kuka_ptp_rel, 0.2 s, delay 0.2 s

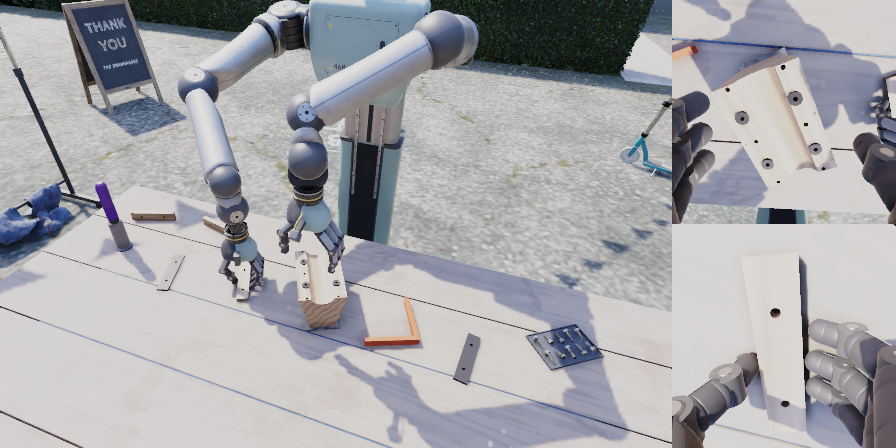R joints 74 23 -107 69 -63 -5 21, 573 -172 18, 0 1 -100, -43 90 1, 31, tips 0 -26 145, 23 25 147, 0 23 147, -23 23 147. L joints 106 2 -127 67 -61 28 -113, 628 46 225, 0 0 -100, 0 -100 0, 100, tips 0 59 145, 23 -58 147, 0 -58 147, -23 -58 147. Torso joints 802. Base. Camera 1225 291 807, -75 -24 -61, -32 95 3

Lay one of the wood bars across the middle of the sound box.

R: PTP_REL {A1 0.01, A2 0.03, A3 0.01, A4 0.07, A5 -0.01, A6 -0.03, A7 0.04}
R: GRIP(9.6)
R: SET_thumb({thumb_x 0.0, thumb_y 16.9, thumb_z -9.9})
R: SET_index({index_x 0.0, index_y -10.1, index_z -3.1})
R: SET_middle({middle_x 0.0, middle_y -10.7, middle_z -4.2})
R: SET_ring({ring_x 0.0, ring_y -9.8, ring_z -4.2})
L: PTP_REL {A1 0.03, A2 0.05, A3 0.03, A4 0.09, A5 0.00, A6 -0.04, A7 0.03}
L: GRIP(100.3)
